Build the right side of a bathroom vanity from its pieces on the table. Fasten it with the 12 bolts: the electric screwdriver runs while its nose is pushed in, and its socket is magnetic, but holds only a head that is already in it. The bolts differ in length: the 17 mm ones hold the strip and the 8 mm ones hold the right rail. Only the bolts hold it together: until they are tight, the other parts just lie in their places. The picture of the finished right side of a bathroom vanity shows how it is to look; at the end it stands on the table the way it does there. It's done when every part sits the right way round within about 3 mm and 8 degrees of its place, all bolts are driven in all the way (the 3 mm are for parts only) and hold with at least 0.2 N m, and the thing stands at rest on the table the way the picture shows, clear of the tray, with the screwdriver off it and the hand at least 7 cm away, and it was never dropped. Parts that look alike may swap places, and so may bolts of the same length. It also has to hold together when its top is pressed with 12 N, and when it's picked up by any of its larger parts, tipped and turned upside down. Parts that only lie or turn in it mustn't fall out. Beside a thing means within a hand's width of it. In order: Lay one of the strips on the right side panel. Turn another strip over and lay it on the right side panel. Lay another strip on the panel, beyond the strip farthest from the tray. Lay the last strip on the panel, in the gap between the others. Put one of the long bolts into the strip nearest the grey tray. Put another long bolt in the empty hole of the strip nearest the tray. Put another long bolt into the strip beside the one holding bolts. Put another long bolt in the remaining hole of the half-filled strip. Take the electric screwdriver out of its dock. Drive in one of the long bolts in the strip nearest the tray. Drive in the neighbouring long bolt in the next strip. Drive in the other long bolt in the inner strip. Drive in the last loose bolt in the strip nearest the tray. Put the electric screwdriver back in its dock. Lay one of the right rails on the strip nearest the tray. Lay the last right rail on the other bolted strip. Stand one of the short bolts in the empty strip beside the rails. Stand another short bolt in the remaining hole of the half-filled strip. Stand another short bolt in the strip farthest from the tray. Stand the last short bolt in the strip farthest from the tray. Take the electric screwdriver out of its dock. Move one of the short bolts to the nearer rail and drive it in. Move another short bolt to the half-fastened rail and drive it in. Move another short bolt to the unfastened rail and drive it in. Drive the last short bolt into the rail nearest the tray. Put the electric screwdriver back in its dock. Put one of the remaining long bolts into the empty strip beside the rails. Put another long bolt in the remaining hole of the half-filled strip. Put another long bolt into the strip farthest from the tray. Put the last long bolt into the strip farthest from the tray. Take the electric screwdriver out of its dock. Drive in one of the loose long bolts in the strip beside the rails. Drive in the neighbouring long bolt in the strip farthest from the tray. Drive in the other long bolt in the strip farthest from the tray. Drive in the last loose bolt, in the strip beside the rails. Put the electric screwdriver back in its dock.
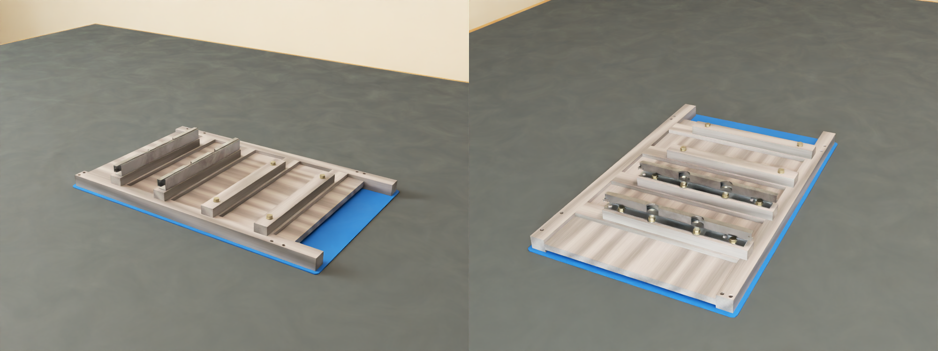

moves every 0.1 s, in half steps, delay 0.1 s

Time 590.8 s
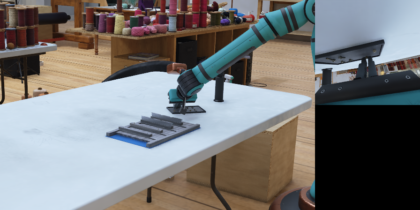C514 R522637792481561577403500476006

R493450454482512497500
R483456423470518496500
R477468394460524494500
R472478375454528495500
